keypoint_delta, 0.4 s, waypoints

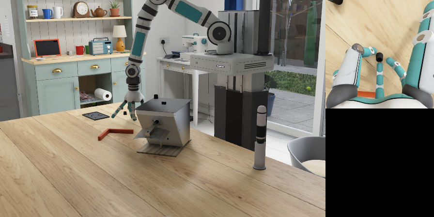R -162 554 2020, 0 100 0, 55 0 -83, 35, tips 0 -26 146, 113 -37 129, 15 21 147, -15 21 147, -112 -36 130. Base. Camera 571, -1 24 97, 100 2 0

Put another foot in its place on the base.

R500500499507500491493500513t500506500i500500500m495494500r505494500l500500500 B500500500
